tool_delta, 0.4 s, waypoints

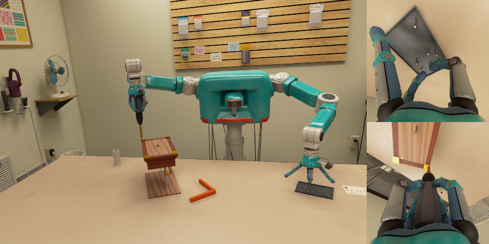R -244 273 1277, 1 100 2, -94 0 35, 25, tips 0 -19 122, 19 0 122, 0 19 123, -18 0 122. L 520 595 1039, 0 100 0, -35 0 -94, 12, tips 0 12 111, 92 0 112, 0 -13 111, -96 0 109. Base. Camera 643, -2 27 96, 100 7 0

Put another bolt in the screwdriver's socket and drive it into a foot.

R498502499500500500485t501525485i466497476m506466476r529497481 L500500500500500500501t500500500i504500496m500501500r500500499 B500500500
